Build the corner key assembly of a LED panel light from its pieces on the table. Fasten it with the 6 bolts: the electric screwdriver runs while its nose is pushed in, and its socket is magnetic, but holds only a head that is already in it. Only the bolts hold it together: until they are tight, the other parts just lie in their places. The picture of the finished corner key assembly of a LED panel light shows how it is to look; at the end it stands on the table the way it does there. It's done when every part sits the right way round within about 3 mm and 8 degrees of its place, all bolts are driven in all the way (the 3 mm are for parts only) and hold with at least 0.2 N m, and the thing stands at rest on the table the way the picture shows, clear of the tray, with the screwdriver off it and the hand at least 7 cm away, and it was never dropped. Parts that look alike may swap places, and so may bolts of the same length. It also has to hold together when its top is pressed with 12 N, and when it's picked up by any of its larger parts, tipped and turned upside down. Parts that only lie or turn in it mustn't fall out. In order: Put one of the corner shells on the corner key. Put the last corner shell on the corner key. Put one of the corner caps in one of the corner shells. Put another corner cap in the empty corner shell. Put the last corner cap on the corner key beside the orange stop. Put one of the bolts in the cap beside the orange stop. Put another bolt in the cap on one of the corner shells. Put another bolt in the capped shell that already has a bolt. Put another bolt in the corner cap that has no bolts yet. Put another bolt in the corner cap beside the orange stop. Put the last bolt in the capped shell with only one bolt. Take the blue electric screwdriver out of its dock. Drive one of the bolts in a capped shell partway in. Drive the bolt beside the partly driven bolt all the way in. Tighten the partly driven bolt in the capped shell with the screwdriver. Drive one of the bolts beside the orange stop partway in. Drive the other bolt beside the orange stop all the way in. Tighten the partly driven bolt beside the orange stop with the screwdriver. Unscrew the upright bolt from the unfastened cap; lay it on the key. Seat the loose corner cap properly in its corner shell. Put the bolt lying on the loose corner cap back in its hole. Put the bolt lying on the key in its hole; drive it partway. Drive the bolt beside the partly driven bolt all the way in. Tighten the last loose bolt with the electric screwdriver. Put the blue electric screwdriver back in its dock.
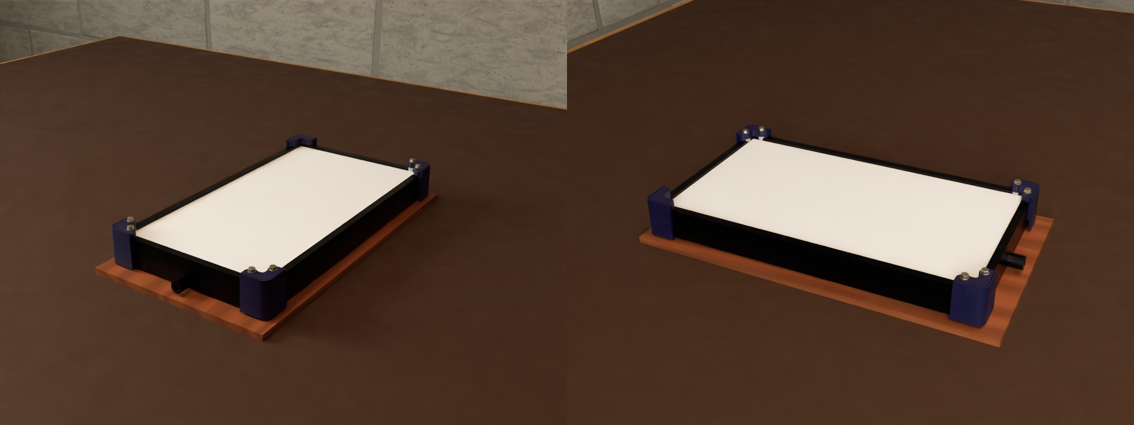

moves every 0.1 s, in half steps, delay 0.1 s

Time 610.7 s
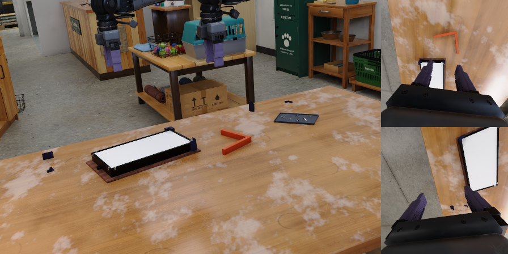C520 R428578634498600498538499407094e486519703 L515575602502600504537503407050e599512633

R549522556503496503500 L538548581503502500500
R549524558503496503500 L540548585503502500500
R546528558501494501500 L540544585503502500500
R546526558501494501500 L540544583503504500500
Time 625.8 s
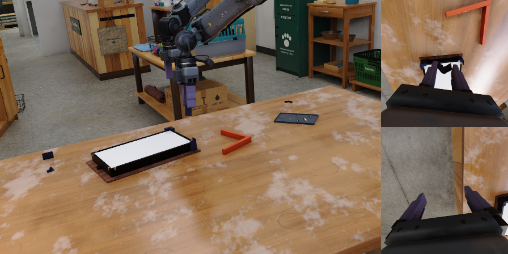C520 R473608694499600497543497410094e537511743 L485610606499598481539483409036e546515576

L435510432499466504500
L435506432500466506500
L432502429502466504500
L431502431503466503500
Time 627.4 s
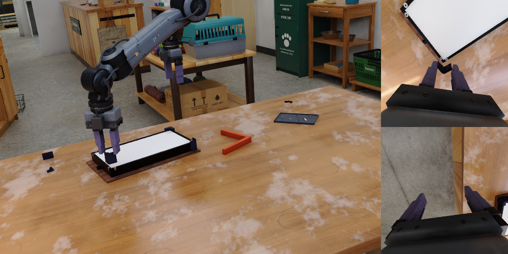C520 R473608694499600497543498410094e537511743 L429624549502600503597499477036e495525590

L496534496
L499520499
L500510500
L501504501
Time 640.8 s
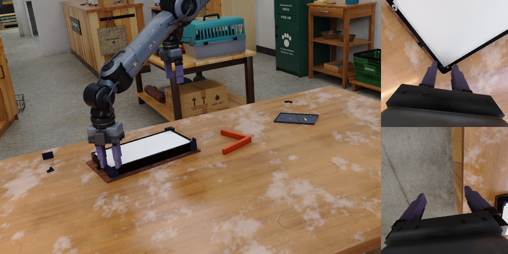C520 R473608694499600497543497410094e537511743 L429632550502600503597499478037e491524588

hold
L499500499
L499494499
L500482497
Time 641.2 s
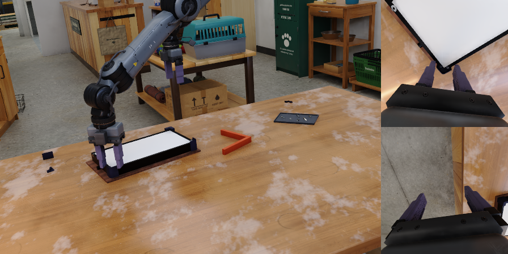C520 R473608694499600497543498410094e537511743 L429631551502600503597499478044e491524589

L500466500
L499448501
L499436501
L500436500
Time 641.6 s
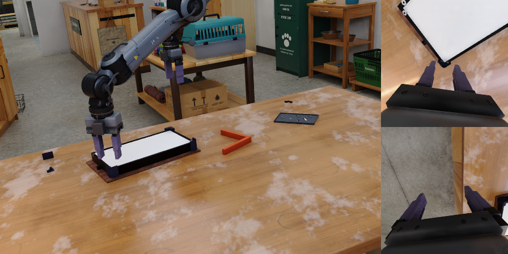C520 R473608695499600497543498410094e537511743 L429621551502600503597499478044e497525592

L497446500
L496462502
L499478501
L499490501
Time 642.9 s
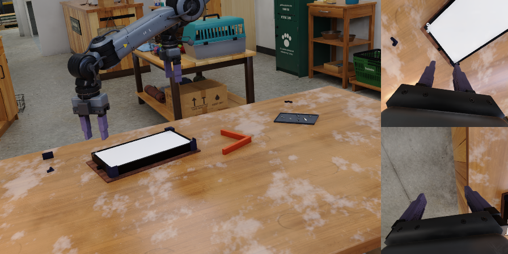C520 R469608706499600497534498406094e537511748 L412611567502600503595499468044e487525602

B535466444
B529471452
B520480466
B509491485
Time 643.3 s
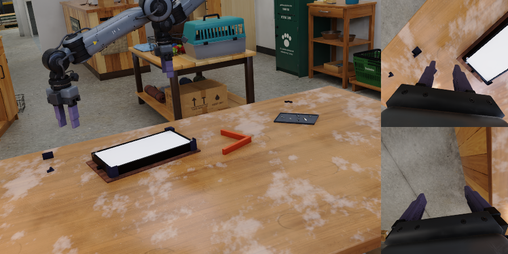C520 R464608725498600497520498402094e539511756 L387611596502600503589499455044e467525619

hold
hold
hold
hold
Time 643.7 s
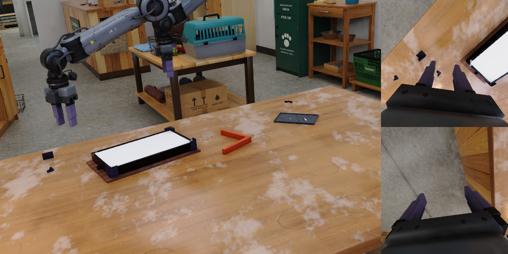C520 R465608725498600497520497402094e539511756 L388611596502600502589499455044e467525620

hold
hold
hold
hold
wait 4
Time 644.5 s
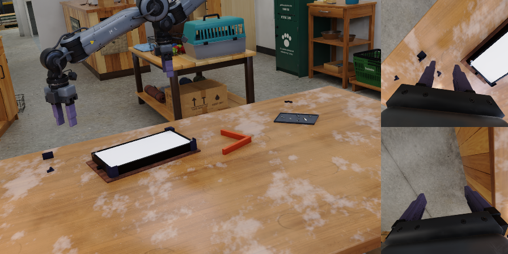C520 R465608725498600497520498402094e539511757 L387611596502600502589499455044e467525620

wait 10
L500500500500500500497
L497502500497504503500
L492504500494510506500
L486510503492516509500
L480516503489522512500
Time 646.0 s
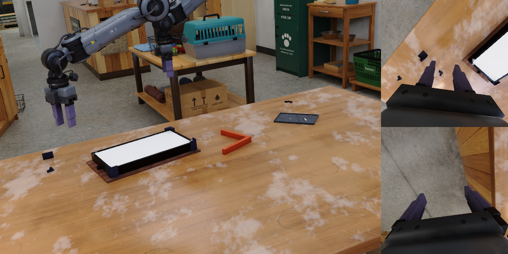C520 R465608725498600497520497402094e539511757 L385612596498600499586501448041e468525619

L479520505488526513497
L477520506486530514500
L477518506488530516497
L477518503488530516500
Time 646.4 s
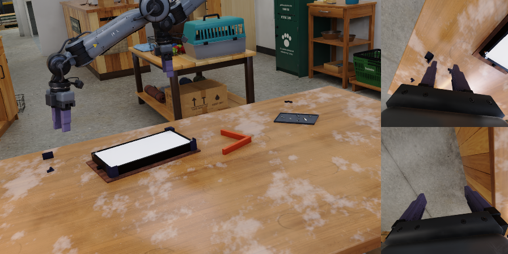C520 R464608725498600497520498402094e539511757 L380617597487599490572503431035e469525616

L479518505488530516497
L480518509488530516500
L479520508488530516497
L476522508488530516500
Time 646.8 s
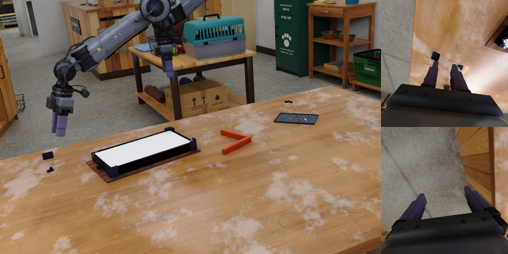C520 R465608725498600497520498402094e539511757 L376621599472595486554503416029e470526612

L476528505489526514497
L479534505490522513500
L486534503493514507497
L492528500
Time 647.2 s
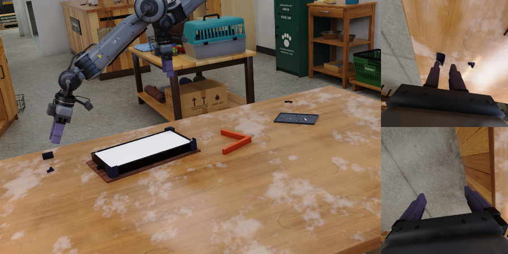C520 R465608725498600497520498402094e539511757 L371628600462591484539500408023e465525610

L496518499501500501497
L500510500
L503506500500500500497
L500504500
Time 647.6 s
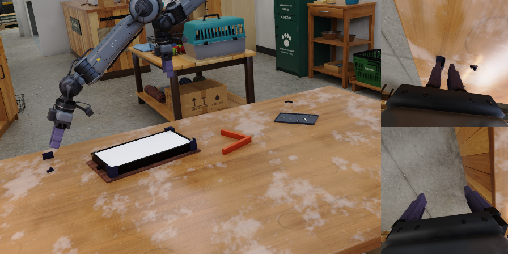C520 R465608725498600497520498402094e539511757 L371631600461591484539501408017e463525610

L499502501500500500497
hold
L500500500
hold
hold
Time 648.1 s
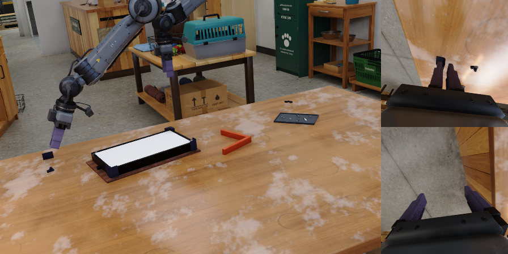C520 R465608725498600497520498402094e539511757 L371631600461591484539501408014e462525610

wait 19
L500506500
L496520499
L494528497
L493526499
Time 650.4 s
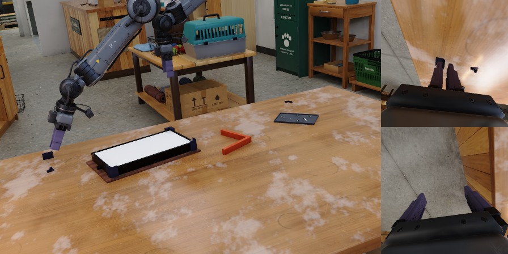C520 R465608725498600497520498402094e539511757 L370634599461591484539501408014e458524610

L496520499
L499512499
L501506499
hold
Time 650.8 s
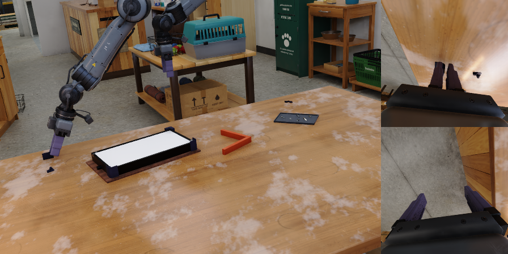C520 R464608725498600497520498402094e539511757 L369638599461591484539501408014e454524610

hold
L499500499500500500497
hold
hold
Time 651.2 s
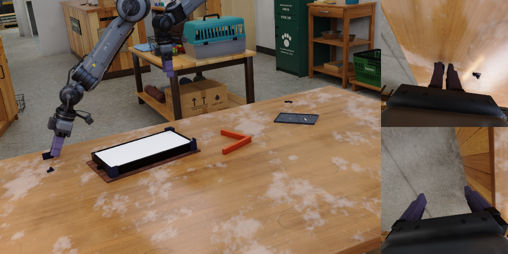C520 R464608725498600497520498402094e539511757 L369638599461591484539501408014e453524610

hold
hold
L500500500500500500497
hold
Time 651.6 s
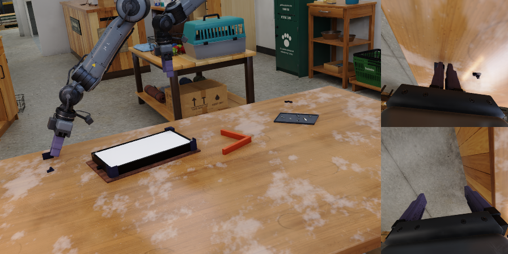C520 R465608725498600497520498402094e539511757 L369638599461591484539501408006e453524610

L500500500500500500497
hold
hold
hold
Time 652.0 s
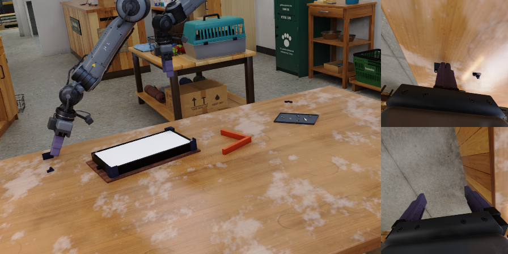C520 R465608725498600497520498402094e539511757 L369638599461591484539501408000e453524610

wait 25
R500500500500500500460
R499496499499498501460 L499490501
R494490494497492503460 L500472503
R491482492496486507500 L503450506500504500500
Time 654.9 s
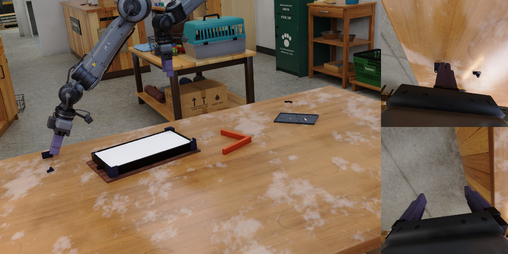C520 R464607724497600496523497403094e539511757 L369635599461591484539501408000e457524610

R487474488495480511500 L506430508500508503500
R484470482493476513500 L510430518497516509500
R481468479492472514500 L520444528496526513500
R484466479492470514500 L525456532497530514500
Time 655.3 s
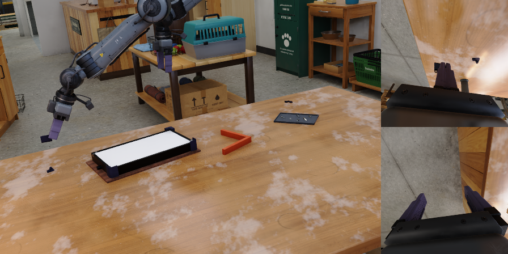C520 R460601721489599490540495409087e539508762 L372621603455588488528501404000e474525608

R485464478492470514463 L525460535497532514500
R484466476492470514500 L523462533496534516500
R483468475492470514500 L525462532496534516500
R484470476492470514500 L528464532497534514500
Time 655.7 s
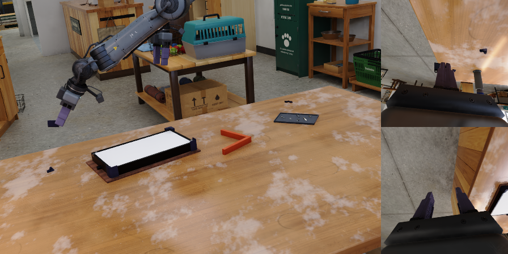C520 R456593715482596481561496421050e539506768 L377612610444583498503500400000e487524602

R483470478492470514500 L529464536499534513500
R483470478493472516500 L529466536500534514500
R484470476493472516500 L529468536500534514500
R485472478493470516500 L528470535500534511500
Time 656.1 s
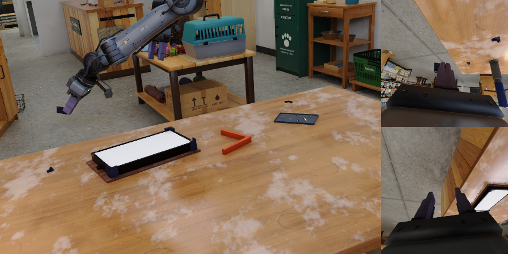C520 R453586710476593471577500436050e536505772 L384605618437576513477498403000e496520594

R483474478493470516500 L525472538500534511500
R483476478493470513500 L528472538502534513500
R484476479493470513500 L532474536502534513500
R485476478493470516500 L533474538503534511500
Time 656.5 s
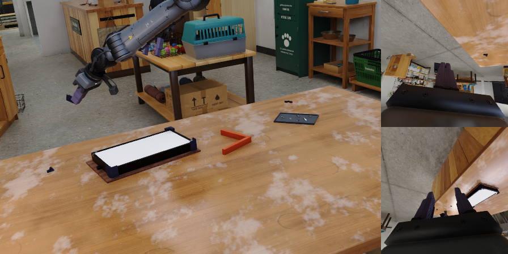C520 R449580704474588461590506456050e532504776 L390598626436571530453495412000e500516586

R484478476493470516500 L533474540504534510500
R485480475495470514500 L533474540504534510500
R484480476495470514500 L538476539504534510500
R485480478495470514500 L540476539504536510500
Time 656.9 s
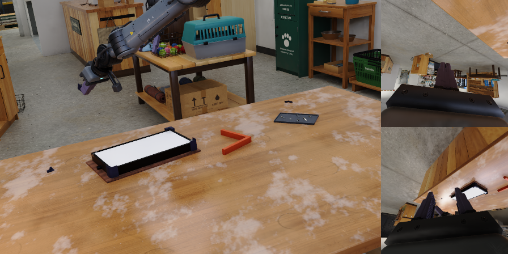C520 R445575699475583451596516477050e527505779 L398593635441565548433493427000e501513578

R487482479495470514500 L542478537506536508500
R488484478492470514500 L540478539509534508500
R491484478492470514500 L542480540509534508500
R490484479495470514500 L542482540509534505500
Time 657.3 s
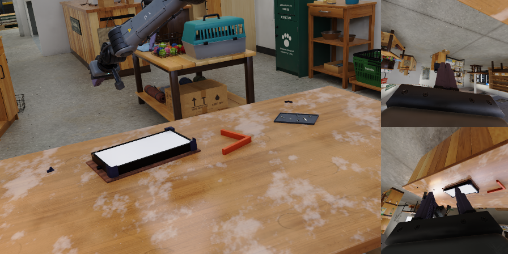C520 R443571693478578441597526499050e521506781 L407588644452558566416491447000e499510571

R488486478495470514500 L539484537509534505500
R488488478495470514500 L540484539511534505500
R490488479495470514500 L545484540513534504500
R488488478493468513500 L545484540511534503500
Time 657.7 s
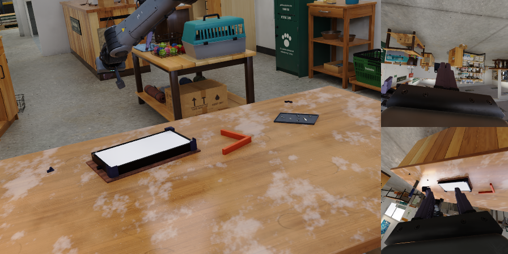C520 R441568688484574434591537519050e514508781 L416584653469551580405491469000e492509566

R487490476493468513500 L542486537511534503500
R485494475493470513500 L539488537513532501500
R488498472493470513500 L542490537514532500500
R488508469495476511500 L542494535514530500500
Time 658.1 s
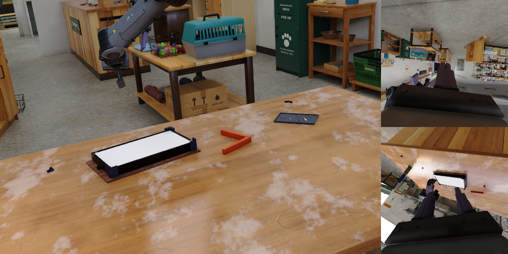C520 R438567682494569428580547538050e504511779 L426582661490542590401492493000e484510565

R491522461496484507500 L539494532513528498500
R496526463500492503500 L533496523510522498500
R498520476 L523498514507514498500
R500512489500500500500 L514498508504508498500
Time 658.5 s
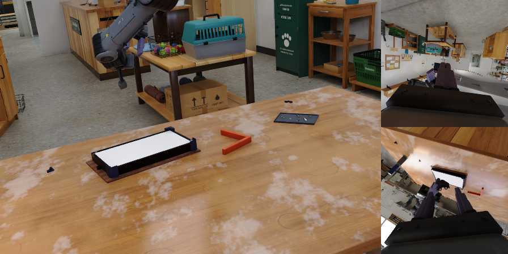C520 R437571675497568427575550543050e500515774 L432581666505535594401493508000e477512567

R500508494
R498504496
hold
R500502500
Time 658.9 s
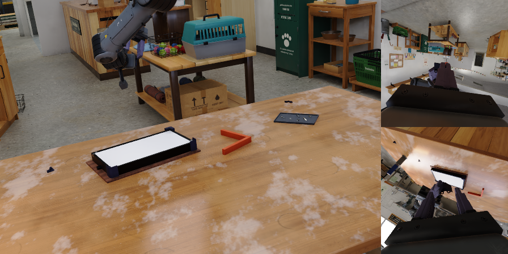C520 R437572674497568426575550543050e500515773 L433581667506534594401493509000e476512567

hold
R500500500
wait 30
R500504494
R501512487
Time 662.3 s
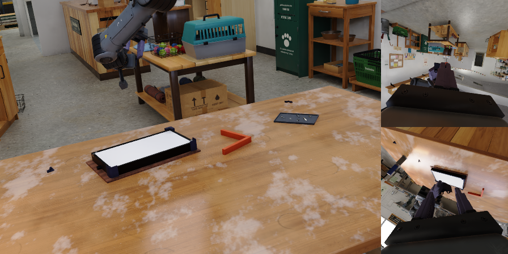C520 R437573674497568426575550543050e500515773 L433581667506535594401493509000e476512567

R501512487
R501508493
R500504497
R500502497
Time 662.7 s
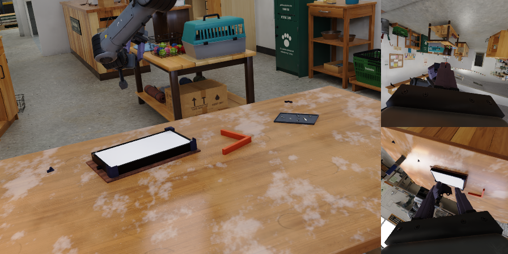C520 R437575672497568426575550543050e499516771 L433581667506535594401493509000e476512567

R500502497
hold
hold
R500500500500500500497
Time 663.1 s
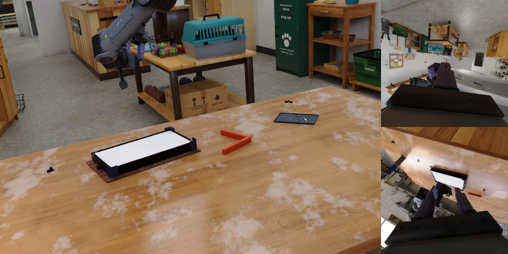C520 R437575671497568426575550543050e499516771 L433581667506535594401493509000e476512567

hold
hold
hold
R500500500500500500497
hold
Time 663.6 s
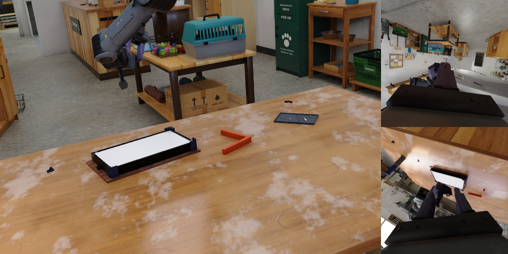C520 R437575671497568426575550543044e499516771 L433581667506535594401493509000e476512567

R500500500500500500497
hold
R500500500500500500497
hold
